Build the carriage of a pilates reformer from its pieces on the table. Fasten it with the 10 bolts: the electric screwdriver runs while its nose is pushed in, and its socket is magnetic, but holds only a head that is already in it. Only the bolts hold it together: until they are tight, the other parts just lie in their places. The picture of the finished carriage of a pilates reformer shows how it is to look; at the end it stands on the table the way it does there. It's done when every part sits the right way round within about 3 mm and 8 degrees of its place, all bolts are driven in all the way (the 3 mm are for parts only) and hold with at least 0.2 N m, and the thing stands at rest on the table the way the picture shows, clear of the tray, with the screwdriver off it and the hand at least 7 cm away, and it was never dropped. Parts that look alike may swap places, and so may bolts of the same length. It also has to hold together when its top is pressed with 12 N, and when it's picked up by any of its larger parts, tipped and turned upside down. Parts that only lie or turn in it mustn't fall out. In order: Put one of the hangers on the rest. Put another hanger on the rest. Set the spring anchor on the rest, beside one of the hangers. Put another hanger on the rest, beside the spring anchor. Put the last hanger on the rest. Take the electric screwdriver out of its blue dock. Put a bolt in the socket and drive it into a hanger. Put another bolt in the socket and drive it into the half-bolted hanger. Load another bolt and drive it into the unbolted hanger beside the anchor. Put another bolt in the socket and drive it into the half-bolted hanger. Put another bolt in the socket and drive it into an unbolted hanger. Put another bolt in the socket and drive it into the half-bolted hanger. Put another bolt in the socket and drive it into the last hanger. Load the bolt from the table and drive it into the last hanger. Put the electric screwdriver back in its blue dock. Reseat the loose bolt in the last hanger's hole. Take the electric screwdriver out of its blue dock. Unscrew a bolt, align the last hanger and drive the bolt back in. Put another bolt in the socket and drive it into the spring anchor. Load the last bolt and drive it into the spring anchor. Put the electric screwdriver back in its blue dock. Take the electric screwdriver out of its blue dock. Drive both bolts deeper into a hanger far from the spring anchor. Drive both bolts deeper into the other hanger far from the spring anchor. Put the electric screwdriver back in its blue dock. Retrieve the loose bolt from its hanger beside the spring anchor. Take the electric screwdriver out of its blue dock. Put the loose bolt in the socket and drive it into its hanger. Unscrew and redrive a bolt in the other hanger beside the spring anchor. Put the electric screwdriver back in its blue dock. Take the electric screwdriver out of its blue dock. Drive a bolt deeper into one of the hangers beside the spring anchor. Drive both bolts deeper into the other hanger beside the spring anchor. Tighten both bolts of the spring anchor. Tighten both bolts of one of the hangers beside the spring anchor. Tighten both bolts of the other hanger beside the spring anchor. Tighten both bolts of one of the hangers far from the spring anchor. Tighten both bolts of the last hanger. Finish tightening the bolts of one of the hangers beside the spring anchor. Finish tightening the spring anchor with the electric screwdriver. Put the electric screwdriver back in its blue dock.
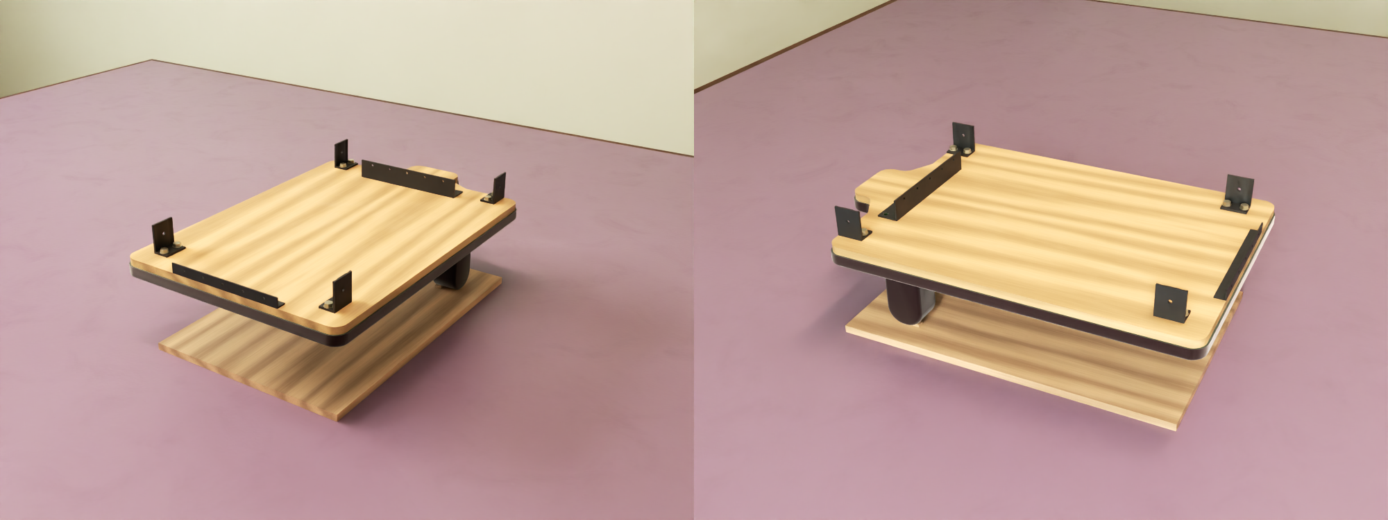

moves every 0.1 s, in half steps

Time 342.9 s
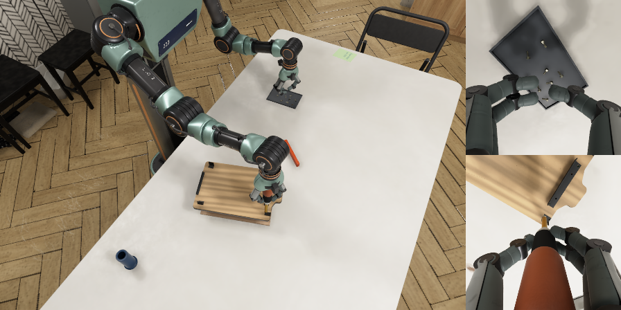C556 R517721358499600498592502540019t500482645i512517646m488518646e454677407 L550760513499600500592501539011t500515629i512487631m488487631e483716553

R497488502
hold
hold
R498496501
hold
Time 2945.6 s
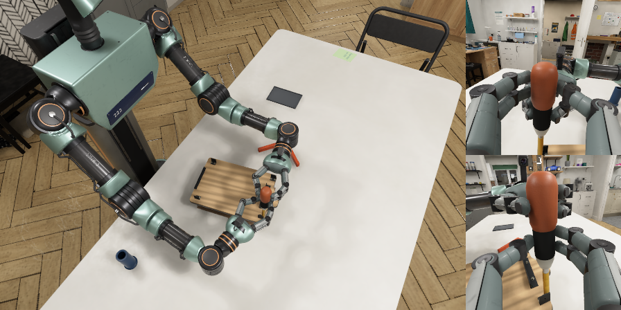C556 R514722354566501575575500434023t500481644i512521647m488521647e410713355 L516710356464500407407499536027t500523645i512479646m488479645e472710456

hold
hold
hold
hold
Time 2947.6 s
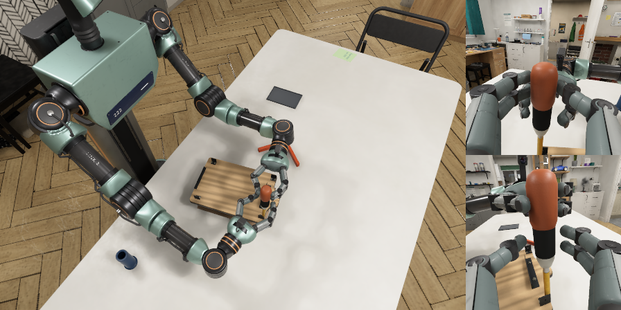C556 R514720354562501579579500438044t500469645i512530646m488530646e413708353 L516708356470500404404499530027t500523645i512479646m488478645e468714457

R497492502500504500500 L498492501500506500500
R495492504500508500500 L501490502500508500500
R495490504500508500500 L500490503500508500500
R495492504500506500500 L498492504500506500500
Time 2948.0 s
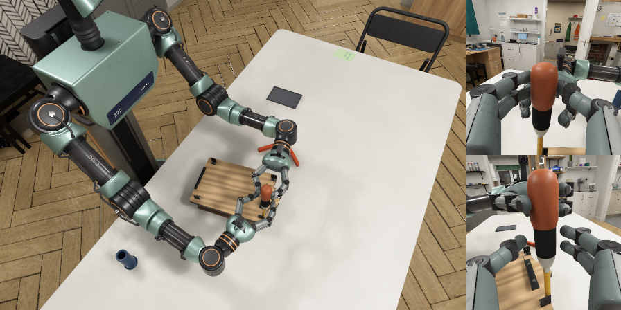C556 R514719354565501576576500435044t500469645i512530646m488530646e410712355 L516707355466500406406499534027t500523645i512479646m488478645e470711456

hold
R497498502500502500500
hold
hold
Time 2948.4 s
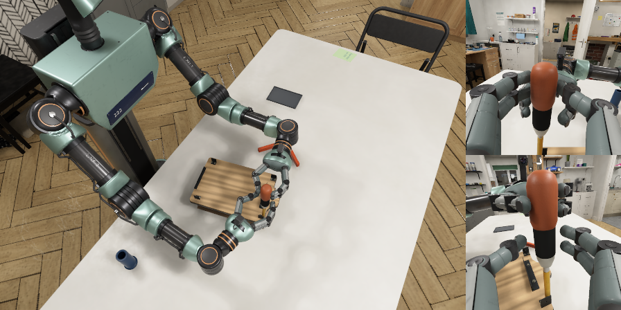C556 R514719354566501575575500434044t500469645i512530646m488530646e409713355 L516707356465500406406499535027t500523645i512479646m488478645e471710456

hold
hold
hold
hold
hold
hold
hold
hold
hold
hold
hold
hold
hold
hold
hold
hold
hold
hold
hold
Lt500468484
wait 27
Lm500525490
hold
hold
hold
hold
R498500501 L498500501
R498502501
R498502501 L497500500
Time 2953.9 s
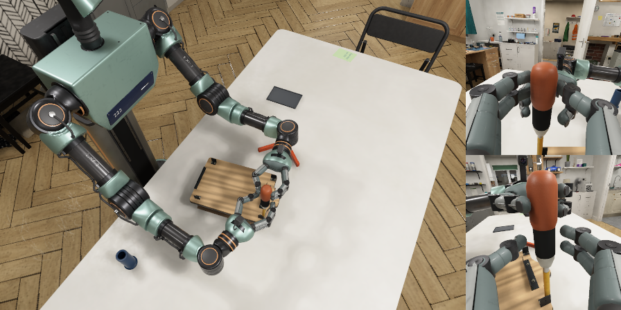C556 R514719353566501575575500434044t500469645i512530646m488530646e410713355 L516707355465500406406499535027t500523645i512479646m488478645e471710456

R498502504 L496500501
R498502504 L496502501
R498502504 L497502502
R497502502t500502500i500498500m500498500 L497502502
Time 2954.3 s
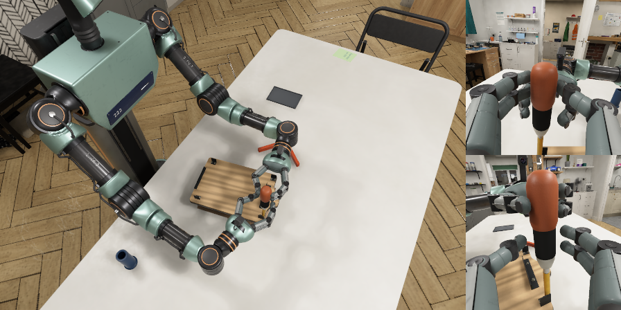C556 R514720354566501575575500434044t500469645i512530646m488530646e410713355 L516708355465500406406499535027t500523645i512479646m488478645e471710456

R497502502t500504500i500496500m500496500 L498502504
R497502502m500496500
Rt500504500i500496500m500496500
Rt500504500i500496500m500496500
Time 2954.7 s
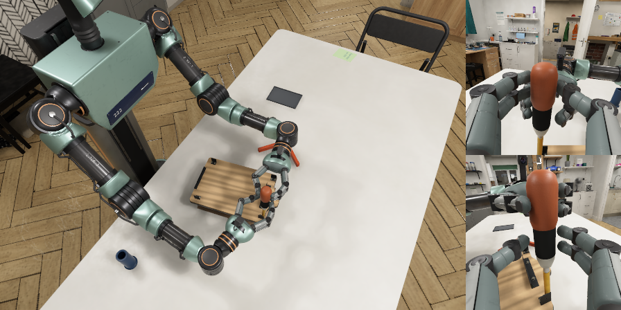C556 R514721354566501575575500434035t500474645i512525646m488526646e410713355 L516709355465500406406499535027t500523645i512479646m488478645e471710456

Rt500504500i500496500m500496500
Rt500504500i500496500m500496500
Rt500504500i500501500m500496500
Rt500504500m500501500
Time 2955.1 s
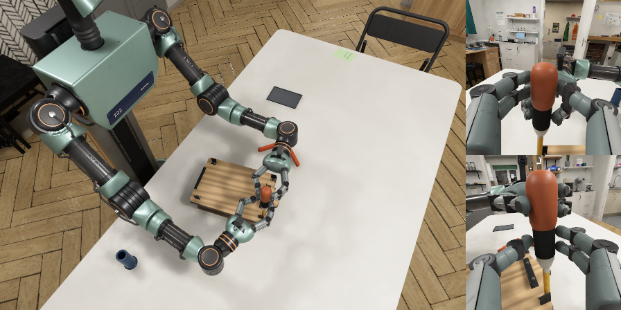C556 R514721353566501575575500434028t500478645i512524646m488523646e410713355 L516709355465500406406499535027t500523645i512479646m488478645e471710456

Rt500504500m500501500 L498498501
Rt500502499i500497499m500497499
Rt500514495i500486497m500485496
Rt500525487i500477492m500475491
Rt500530484i500474490m500472489
Rm500474489
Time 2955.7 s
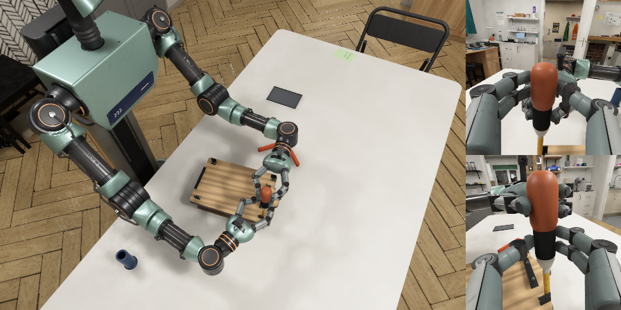C556 R514721354566501575575500434023t500482644i512522646m488521646e410713355 L516709355465500406406499535027t500523645i512479646m488478645e471710456

Rt500530484i500474490m500473489
hold
hold
Lt500467483
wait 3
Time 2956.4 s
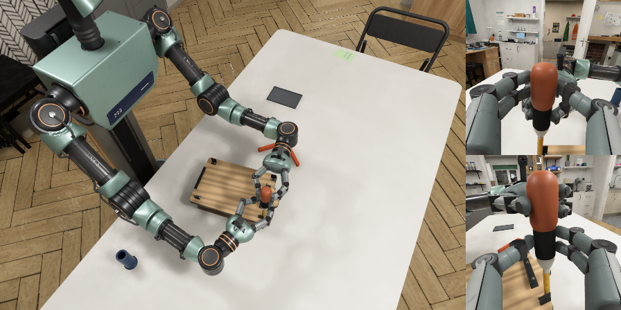C556 R514721354566501575575500434023t500482644i512522646m488521646e410713355 L516709355465500406406499535027t500523645i512479646m488478645e471710456

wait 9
Lm500524491
hold
hold
hold
hold
hold
hold
hold
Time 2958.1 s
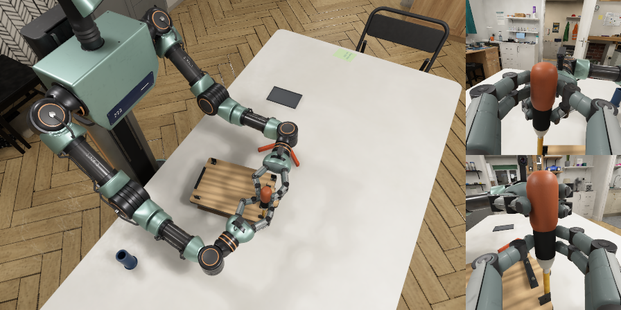C556 R514721354566501575575500434023t500482644i512522646m488521646e410713355 L516709355465500406406499535027t500523645i512478646m488478645e471710456

hold
hold
hold
hold
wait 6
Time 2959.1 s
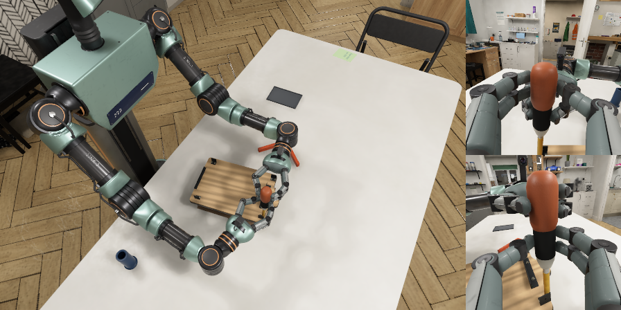C556 R514721354566501575575500434023t500482644i512522646m488521646e410713355 L516709355465500406406499535027t500523645i512478646m488478645e471710456

hold
Ri500474489
hold
hold
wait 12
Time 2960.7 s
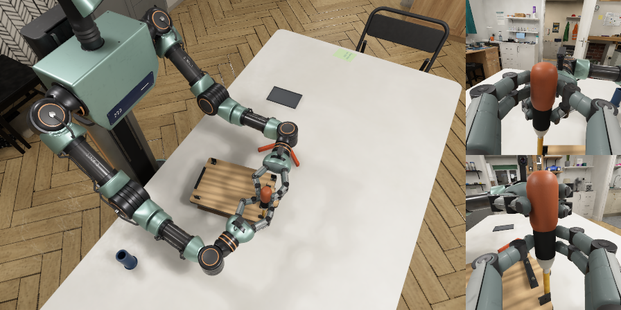C556 R514721354566501575575500434023t500482644i512521646m488521646e410713355 L516709355465500406406499535027t500523645i512478646m488478645e471710456

Rm500473488
hold
R497498502
R497500502 L497498502
R495504504 L497502502
R497508502 L497508502
R497512502498500501500 L498512501
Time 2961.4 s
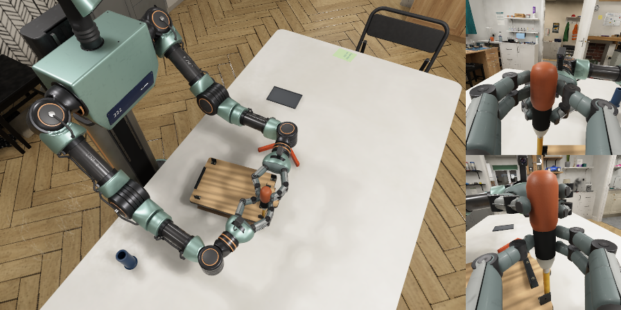C556 R514721354566500575575500434023t500482644i512521646m488521646e410712355 L516709355465500406406499535027t500522645i512478646m488478645e471710456

R498512501t500529485 L500510503500502500500
hold
L500504503i500526490
hold
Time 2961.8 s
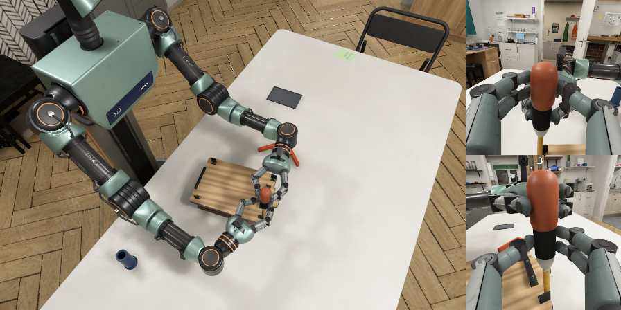C556 R514722354566501575575499434023t500482644i512522646m488521646e411712355 L516710355465499406406500535027t500523645i512478646m488478645e472710456

hold
R498504501
R498500501m500473489 L500498503
R497496500 L500494503m500525490
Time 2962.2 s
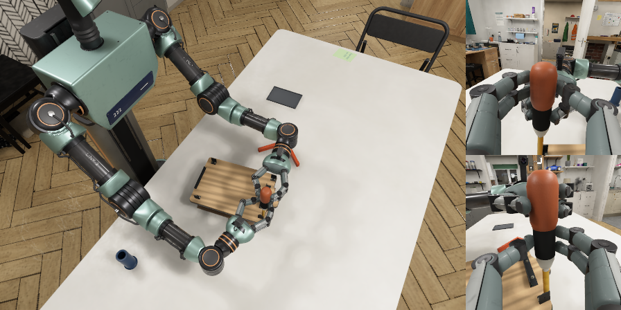C556 R514722354566501575575499434023t500482644i512521646m488521646e410712355 L516710355464499407407499536027t500522645i512478646m488478645e472710456

R497494500 L500492503
R498494501 L500494503
hold
hold
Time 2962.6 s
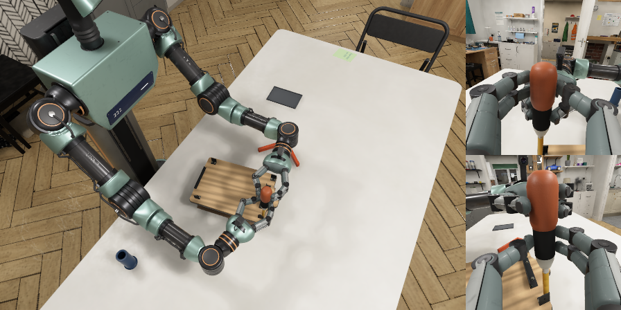C556 R514721354566501575575500434023t500481644i512521646m488521646e410712355 L516709355464500407407499536027t500522645i512478646m488478645e472710456

hold
hold
hold
hold
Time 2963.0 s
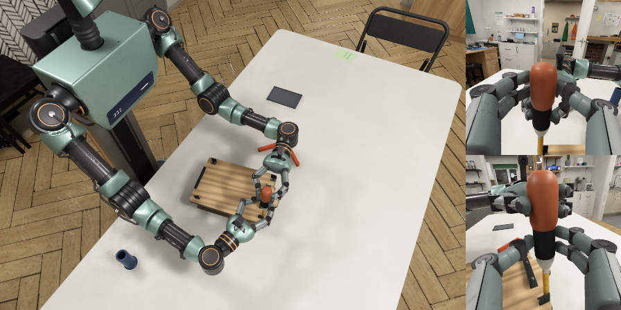C556 R514721354566501575575500434023t500481644i512521646m488521646e410712355 L516709355464500407407499536027t500522645i512478646m488478645e472710456

hold
hold
R497498500500498500500t500520491i500483494m500482494 L497496502500498500500
R497498500500492500500t500505498i500496499m500496499 L497496502500492500500
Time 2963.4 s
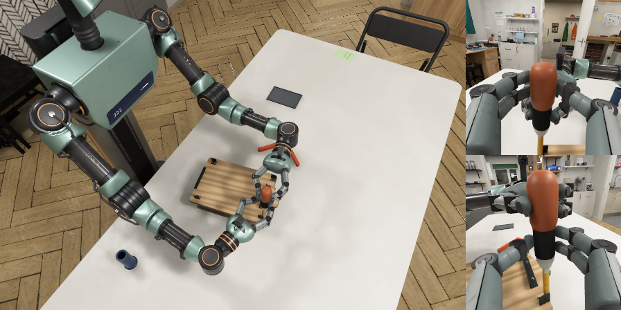C556 R514721354566501575575500434023t500481644i512521646m488521646e410712355 L516709355465500406407499535027t500522645i512478646m488478645e471710456

R497498500500488500500t500499500i500501500m500501500 L497496502500488500500i500527489
Rt500498500i500502500m500502500 L497494502499490498500
R497496502t500497500i500503500m500503500
R497494502t500494500i500505500m500505500 L497494502
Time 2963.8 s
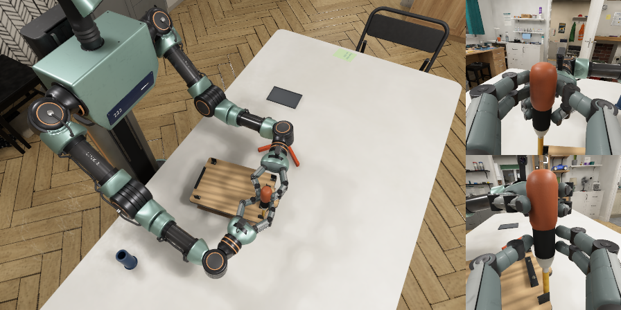C556 R514721353562501579579500438029t500478645i512524646m488524646e414708353 L516709355470500404404499530027t500522644i512478646m488478645e468714457

R497492502t500492500i500507500m500507500 L497492502
R497492502i500505500m500505500
R498492504t500496500
R498492504 L497490502
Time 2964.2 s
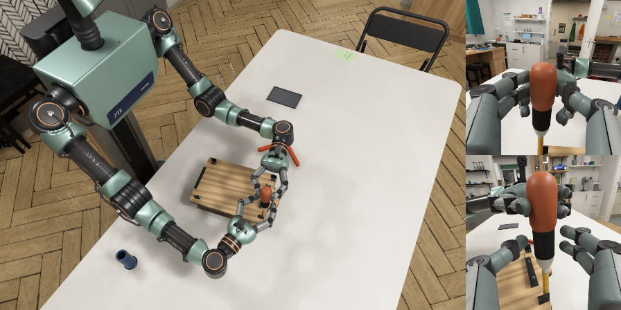C556 R514721353562501579579500438042t500470645i512530646m488529646e413708353 L516709355470500404404499530027t500522644i512478646m488478645e468714457

R496492505 L497488502
R495492504
R497492502 L498494501500502500500
R498492501500504500500t500499500 L498492501500504500500
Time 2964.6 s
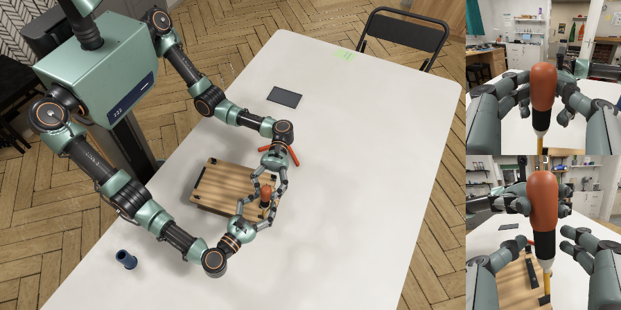C556 R514720353562501579579500438043t500470645i512530646m488530646e413708353 L516708355470500405405500530027t500522644i512478646m488478645e468714457

R498492501500506500500 L500490503500506500500
R497492502500508500500 L500490503500508500500
R495490504500508500500 L500490503500508500500
hold
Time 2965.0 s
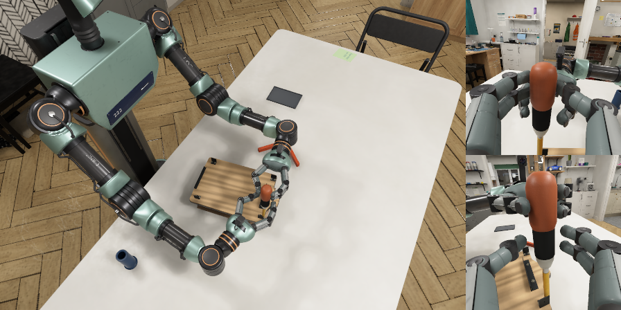C556 R514718353566502575575500434044t500469645i512530646m488530646e410712355 L516706355465500406406499535027t500522644i512478646m488478645e471710456

L497496502500502500500
hold
hold
hold
hold
hold
hold
hold
hold
hold
hold
hold
hold
hold
hold
hold
hold
hold
hold
hold
hold
hold
hold
hold
Lt500469484
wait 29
R496500505 L497500502
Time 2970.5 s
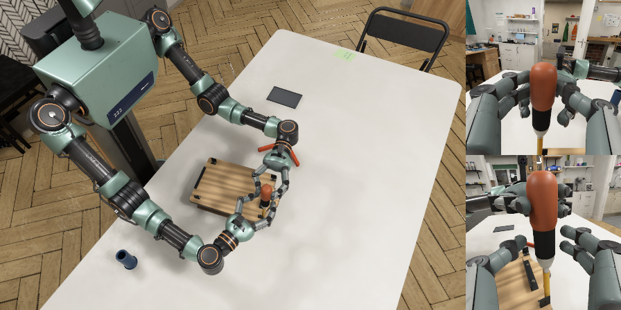C556 R514718353566501575575500434044t500469645i512530646m488530646e410713355 L516706355464500407407499536027t500522644i512478646m488478645e471710456

R496502505
R498502504 L497500502
R498500501 L497500502
R498502501 L497502502
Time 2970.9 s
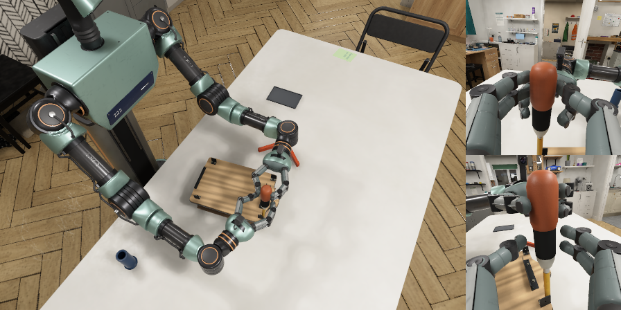C556 R514719354566501575575500434044t500469645i512530646m488530646e410713355 L516707355464500407407499536027t500522644i512478646m488478645e471710456

R497504502 L497502502
R497504502 L497502502
R498504504t500504500i500496500m500496500 L497502502
R500502503t500504500
